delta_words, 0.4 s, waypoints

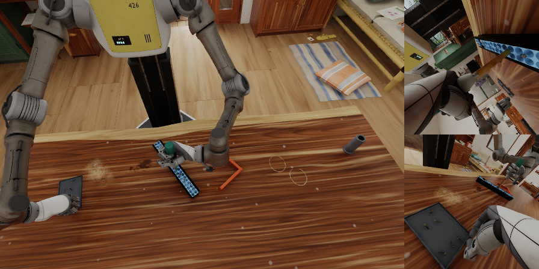R -542 834 222, -11 99 4, 86 8 51, 0, tips 18 40 123, 19 62 124, 7 47 80, -11 43 71. L -183 703 341, -82 5 -57, 57 -3 -82, 0, tips 22 -63 116, 21 -40 74, 6 -39 73, -10 -36 67. Base. Camera 869, -2 83 56, 100 2 0

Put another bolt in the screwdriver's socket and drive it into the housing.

R right 0t500500500i500500500m500500500r500500500 L down 2 tipleft 1t501492495i501493487m501489491r500491492 B500500500
